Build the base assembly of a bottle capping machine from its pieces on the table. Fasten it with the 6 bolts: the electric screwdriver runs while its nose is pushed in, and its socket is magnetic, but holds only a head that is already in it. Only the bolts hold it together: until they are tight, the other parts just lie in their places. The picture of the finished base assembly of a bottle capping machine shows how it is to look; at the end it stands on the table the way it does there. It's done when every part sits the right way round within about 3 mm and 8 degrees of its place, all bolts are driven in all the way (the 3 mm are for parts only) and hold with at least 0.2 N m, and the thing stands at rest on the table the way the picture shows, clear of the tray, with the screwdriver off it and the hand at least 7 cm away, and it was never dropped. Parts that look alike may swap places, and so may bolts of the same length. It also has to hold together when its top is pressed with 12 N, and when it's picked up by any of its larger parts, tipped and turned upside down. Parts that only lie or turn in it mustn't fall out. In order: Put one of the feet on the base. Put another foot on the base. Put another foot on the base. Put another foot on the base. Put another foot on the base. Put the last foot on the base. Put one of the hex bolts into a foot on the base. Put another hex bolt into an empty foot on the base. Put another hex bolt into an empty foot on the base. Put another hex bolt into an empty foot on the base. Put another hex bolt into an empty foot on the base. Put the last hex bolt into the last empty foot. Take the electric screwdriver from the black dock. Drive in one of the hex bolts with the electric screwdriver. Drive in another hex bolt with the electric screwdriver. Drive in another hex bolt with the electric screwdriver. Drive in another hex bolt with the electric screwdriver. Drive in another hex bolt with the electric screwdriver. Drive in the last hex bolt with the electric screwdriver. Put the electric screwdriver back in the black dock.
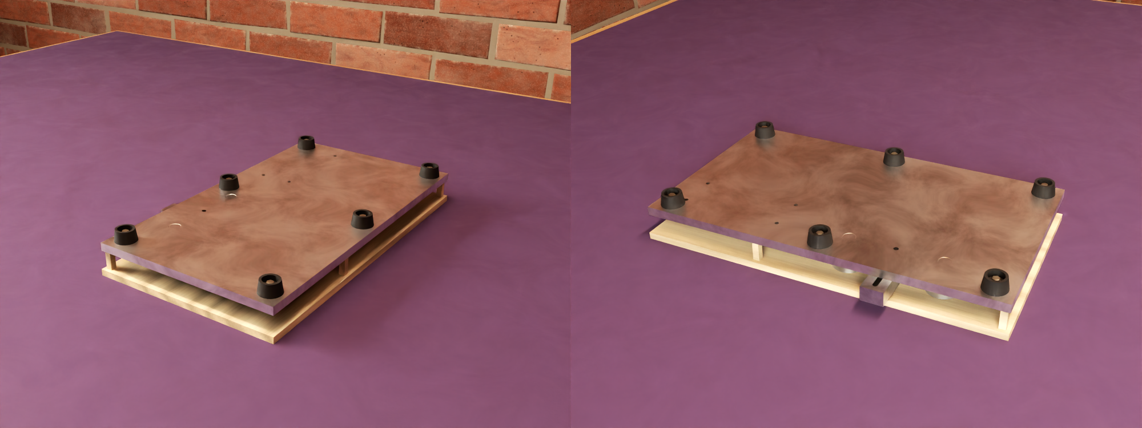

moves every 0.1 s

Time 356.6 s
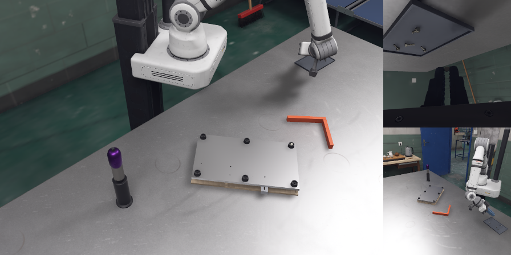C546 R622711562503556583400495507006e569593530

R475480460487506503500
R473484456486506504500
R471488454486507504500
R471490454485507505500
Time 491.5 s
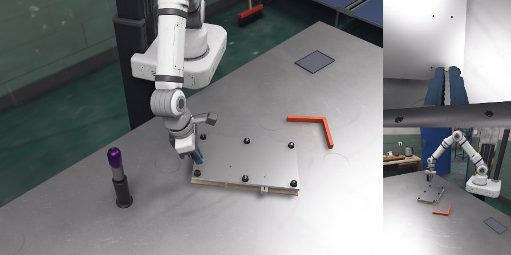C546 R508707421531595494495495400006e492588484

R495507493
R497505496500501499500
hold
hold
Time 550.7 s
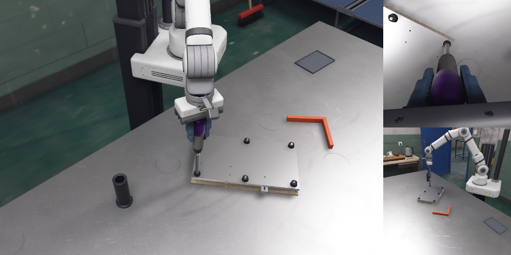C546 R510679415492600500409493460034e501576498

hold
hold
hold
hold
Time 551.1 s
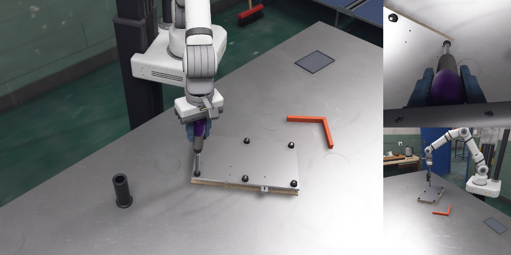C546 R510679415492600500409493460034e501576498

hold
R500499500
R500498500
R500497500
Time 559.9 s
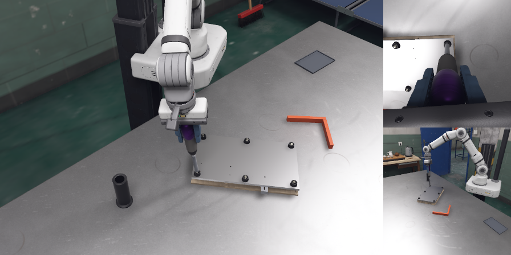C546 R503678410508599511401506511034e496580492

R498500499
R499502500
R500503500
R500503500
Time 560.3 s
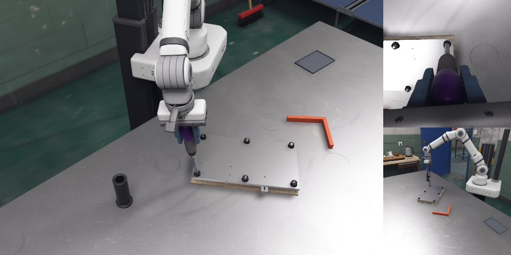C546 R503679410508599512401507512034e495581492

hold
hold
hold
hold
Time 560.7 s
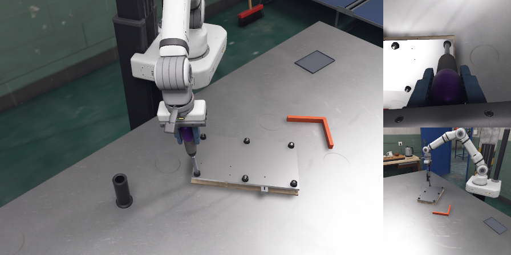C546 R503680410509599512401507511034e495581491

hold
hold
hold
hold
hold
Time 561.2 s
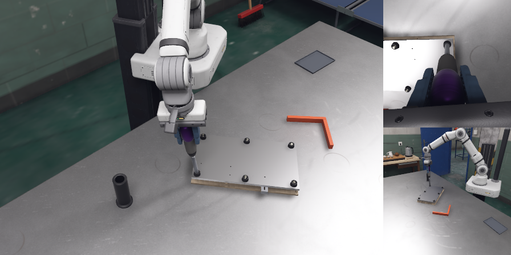C546 R503680410509599512401507511034e495581491

hold
hold
hold
hold
hold
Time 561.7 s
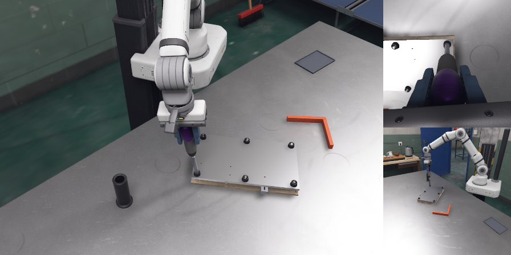C546 R503680410509599512401507511034e495581491

hold
hold
hold
hold
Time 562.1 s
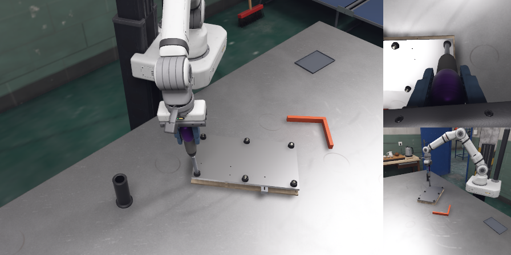C546 R503680410509599512401507511034e495581491

hold
hold
R502500501499500502500
R505500503498500503500
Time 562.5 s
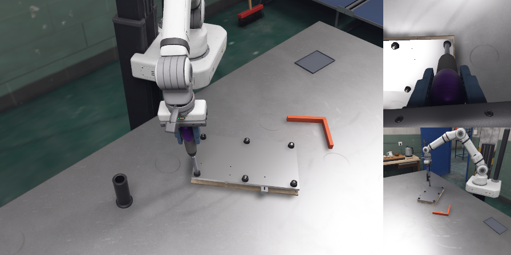C546 R503680410507599511401506511034e495581491

R507499504497500505500
R508499504497500506500
R508499504497500506500
R509499504497500506500
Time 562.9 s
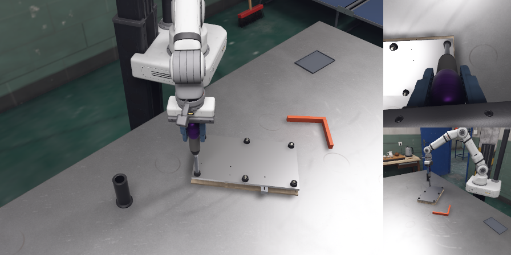C546 R507680412500600507401499511034e499578495

R508499504497500506500
R507499503498500505500
R504500502
R501500501499500501500
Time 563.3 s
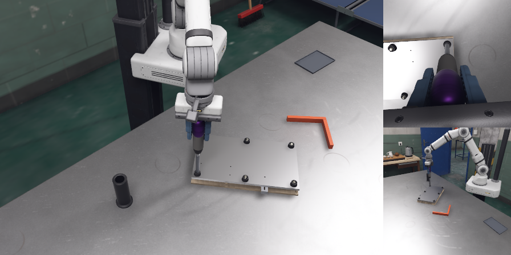C546 R509680413494600504401493512034e501577497

hold
R500500500500500500500
hold
hold
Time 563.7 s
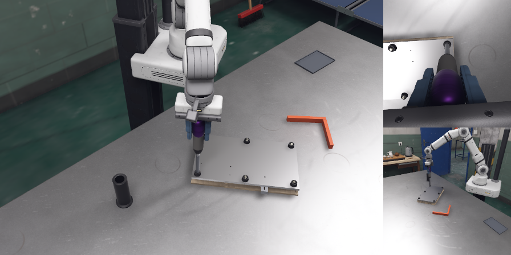C546 R509680413494600504401493512034e501577497

hold
hold
hold
hold
hold
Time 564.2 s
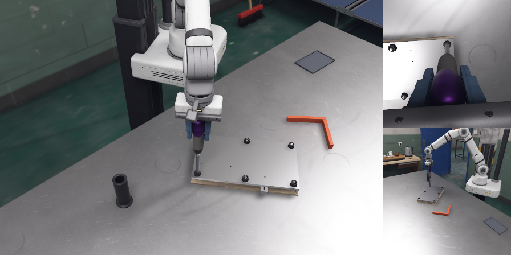C546 R509680413494600504401493512034e501577497

hold
hold
hold
hold
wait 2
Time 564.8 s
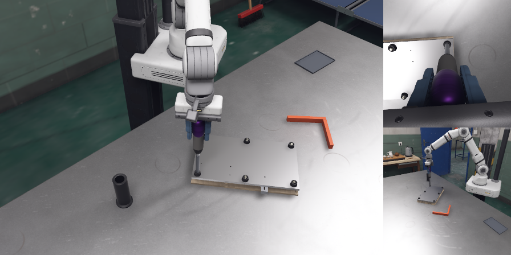C546 R509680413494600504401493512034e501577497

hold
hold
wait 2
R500501500
R500503500
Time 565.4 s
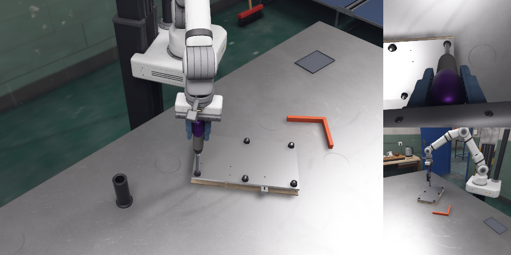C546 R509680413494600504401493512034e501577497

R500505500
hold
R500504500
R500504500
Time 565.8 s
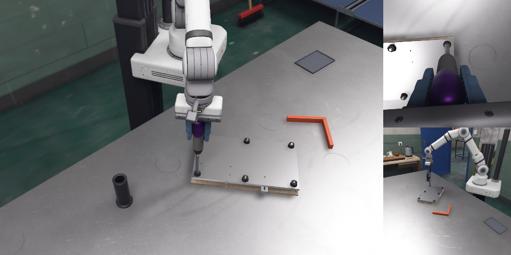C546 R509680413494600504401493512034e501577497

R500505500
R500505500
hold
R500505500
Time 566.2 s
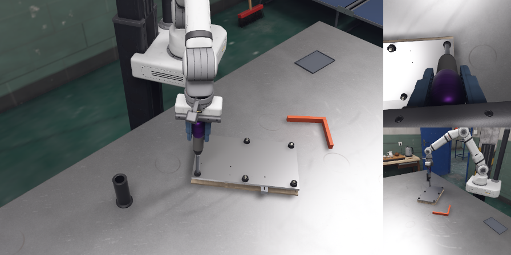C546 R509681413494600504401493512034e501577497

hold
R500505500
R500506500
hold
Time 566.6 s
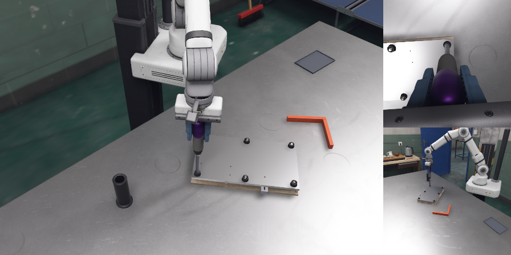C546 R509681413494600504401494512034e501577497

hold
hold
hold
hold
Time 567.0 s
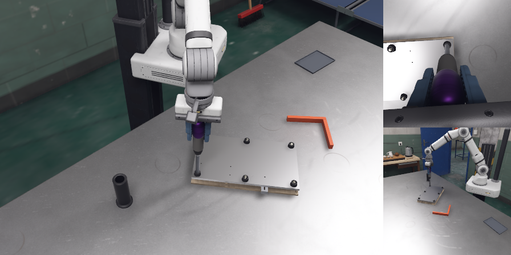C546 R509681413494600504401494512034e501577497

hold
hold
R500506500
hold
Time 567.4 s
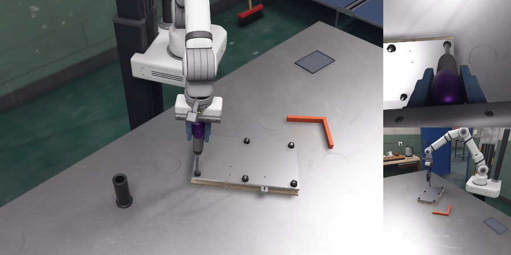C546 R509681413494600504401494512034e501577497

hold
hold
hold
hold
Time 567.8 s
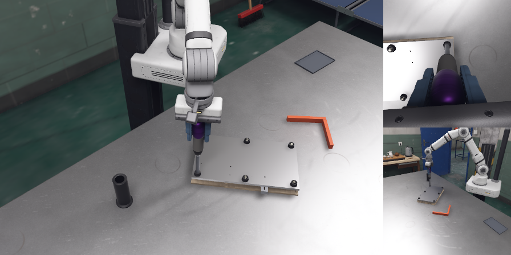C546 R509681413494600504401494512034e501577497

R500506500
hold
hold
hold
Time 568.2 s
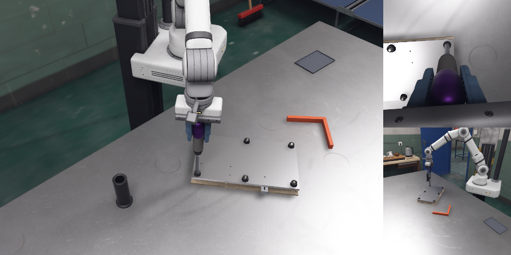C546 R509681413494600504401494512034e501577497

hold
hold
R500506500
hold
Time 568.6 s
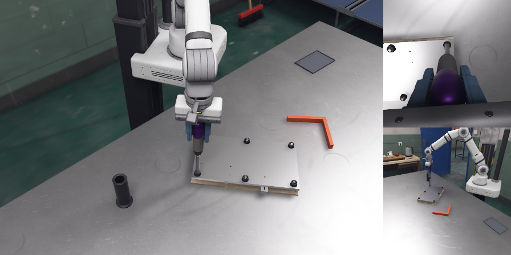C546 R509681413494600504401494512034e501577496

hold
hold
R500506500
hold
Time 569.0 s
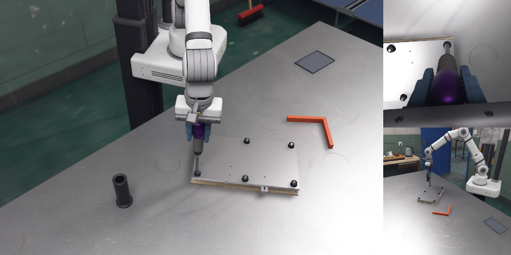C546 R509682413494600504401494512034e501577496

hold
hold
hold
R500506500
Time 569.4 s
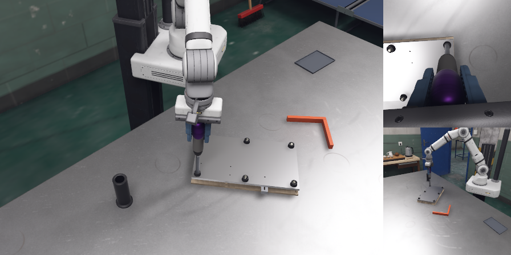C546 R509682413494600504401494512034e501577496

hold
hold
hold
hold
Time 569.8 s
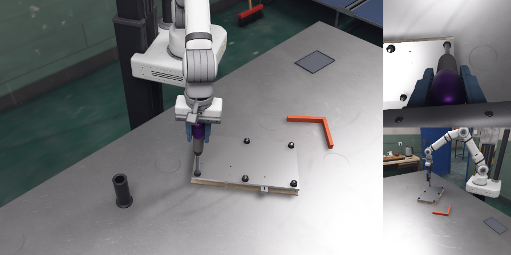C546 R509682413494600504401494512034e501577496

hold
R500506500
hold
hold
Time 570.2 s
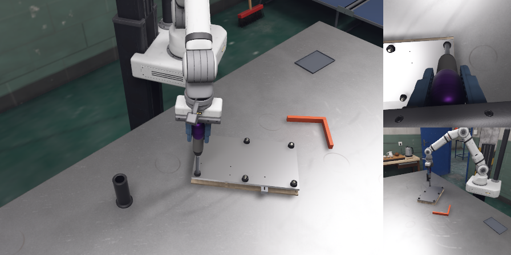C546 R509682413494600504401494512034e501577496

hold
hold
hold
hold
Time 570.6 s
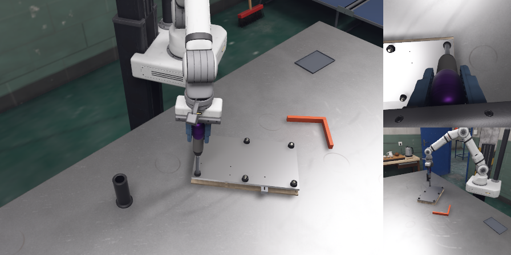C546 R509682413494600504401494511034e501577496

hold
hold
hold
hold
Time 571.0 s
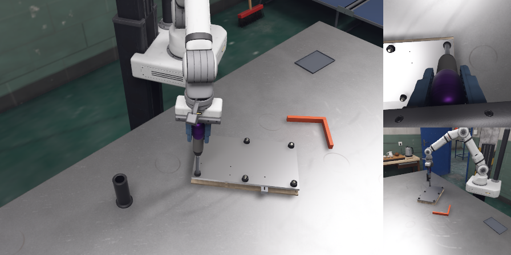C546 R509682413494600504401494512034e501577496

hold
hold
hold
hold
hold
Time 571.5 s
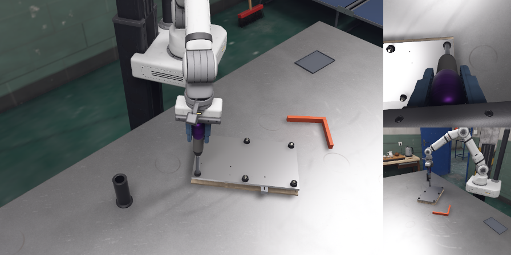C546 R509682413494600504401494512034e501577496

hold
hold
hold
hold
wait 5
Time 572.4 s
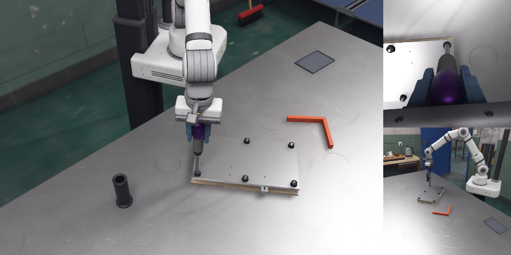C546 R509682413494600504401494512034e501577496

hold
hold
hold
hold
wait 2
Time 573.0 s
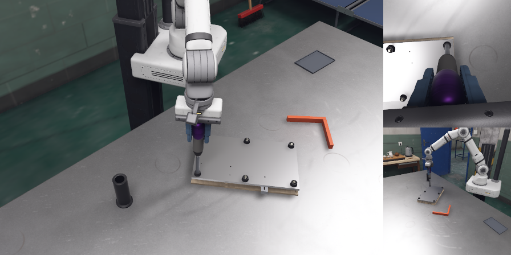C546 R509682413494600504401494512034e501577496

hold
hold
hold
hold
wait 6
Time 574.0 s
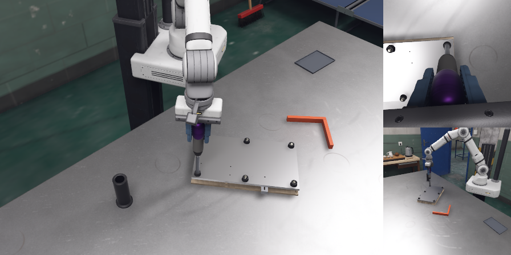C546 R509682413494600504401494512034e501577496

hold
hold
hold
hold
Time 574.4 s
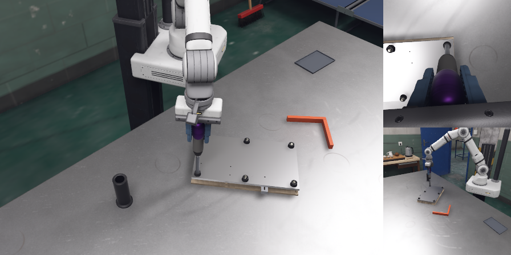C546 R509682413494600504401494512034e501577496

hold
hold
hold
hold
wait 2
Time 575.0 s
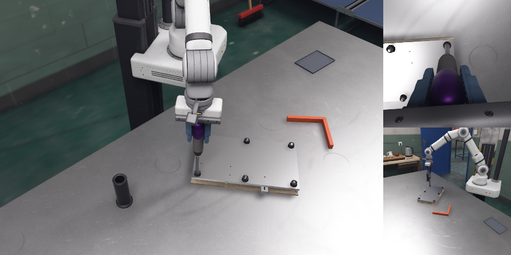C546 R509682413494600504401494512034e501577496

hold
hold
hold
hold
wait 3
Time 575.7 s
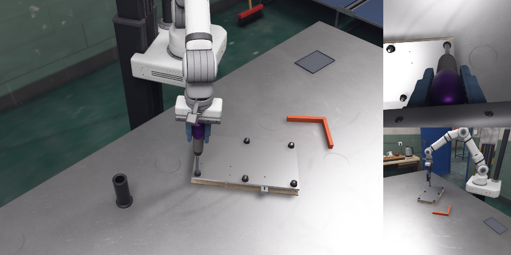C546 R509682413494600504401494512034e501577496

hold
R500504500
R500501500
R501495500
R505487499
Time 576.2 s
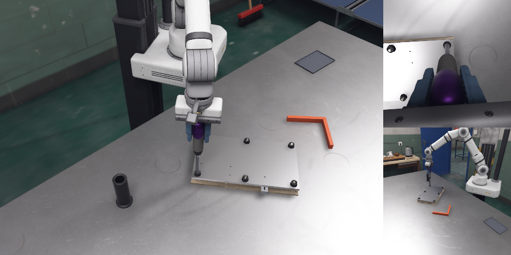C546 R509681413494600504401493512034e501577497

R514483498
R528481496
R538487495
R545494494
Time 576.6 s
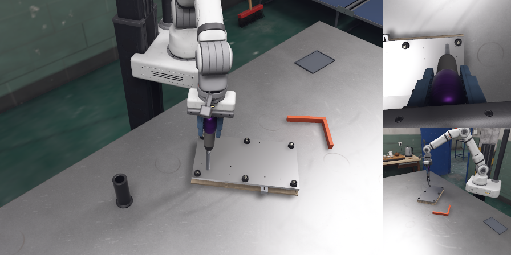C546 R516676412494600504401493512034e505577498

R545498495
R541500496
R533500496
R523501497
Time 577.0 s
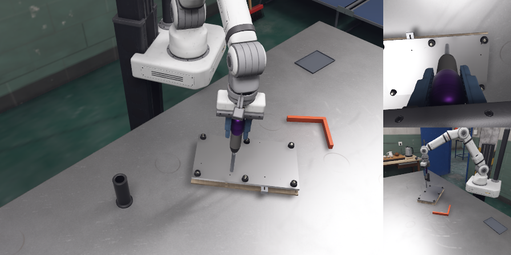C546 R535675410494600504401493512034e512579495

R514500498
R507500499
R503500500
R501500500
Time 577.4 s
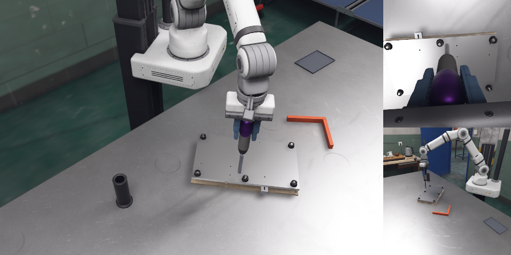C546 R539676409494600504401494512034e514580494

hold
hold
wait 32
R501499501499500500500
R504500503497500501500
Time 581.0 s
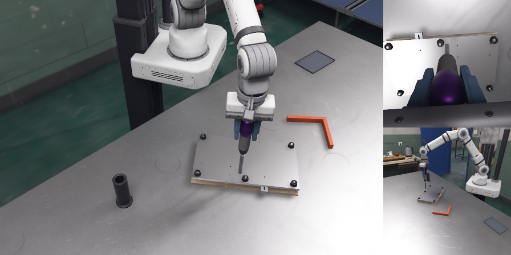C546 R539676409494600503401494512034e514580495

R507501506495500502500
R510502508493500502500
R510502508493500502500
R509503508493500501500
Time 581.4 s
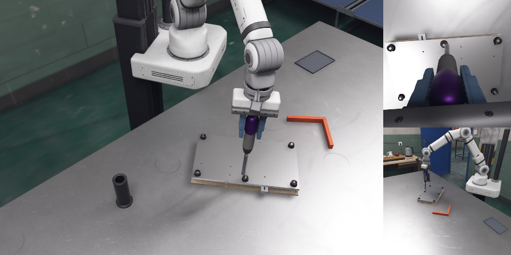C546 R543677412491599495401492512034e515577499

R508503506495500501500
R505503504496500501500
R502502502
R501500501
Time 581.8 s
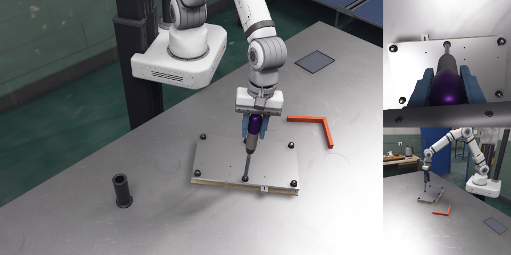C546 R545679414490599490401492513034e516576501

hold
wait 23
R500501500
R500502500
R500503500
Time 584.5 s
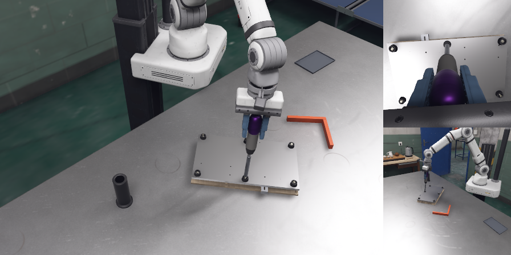C546 R545679414490599490401492513034e517576501

R500502501
hold
hold
R500501500
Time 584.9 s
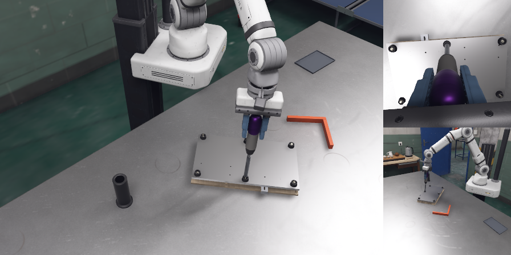C546 R545679414490599490401491513034e517576501

hold
hold
hold
hold
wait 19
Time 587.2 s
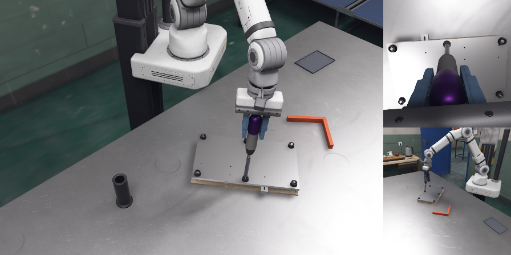C546 R545679414490599490401491513034e517576501

hold
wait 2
R499501498502500499500
R499501496503500499500
R498501493505500499500
